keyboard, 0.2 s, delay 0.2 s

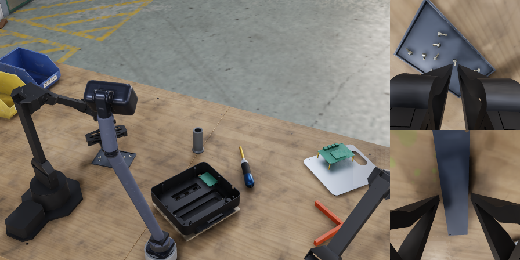R 756 1265 1145, 0 100 0, -99 0 15, 49. L -348 1252 1410, 0 100 0, -92 -1 -39, 8. Camera 1282, -1 63 78, 100 2 0

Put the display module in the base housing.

R> x5
